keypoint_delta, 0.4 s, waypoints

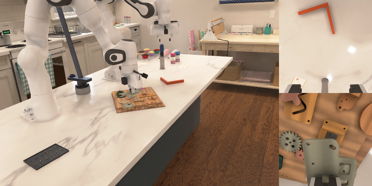R -73 476 1334, 0 100 0, 50 0 -86, 7. L 165 273 1797, 0 100 -1, -100 0 -2, 64. Camera 567, -2 35 94, 100 6 0

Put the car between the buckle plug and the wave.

R535505646510499497492499504 L522490661509501463489501539
